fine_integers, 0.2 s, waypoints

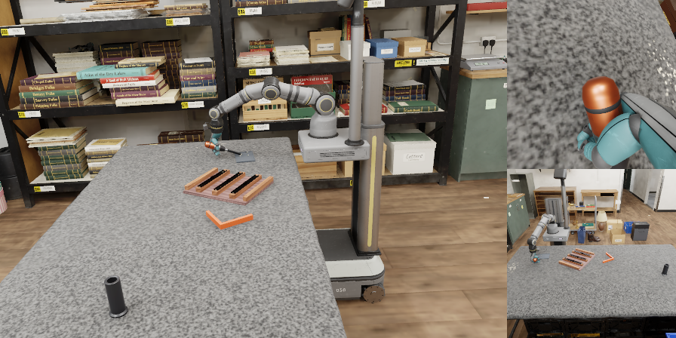R 598 -41 25, -24 50 -83, 44 -71 -55, 0, tips 12 28 101, 17 34 102, 4 36 101. Base. Camera 358 2042 743, 3 -93 -36, -100 -1 -6
59787,-4068,2491,-24667,-6816,1341,0,1182,2761,10098,1698,3436,10229,400,3623,10094,0,0,0

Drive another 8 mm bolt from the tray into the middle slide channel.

58992,-4149,2638,-24677,-6822,1356,0,1435,3741,9816,1507,2082,9451,401,3602,10080,0,1,0
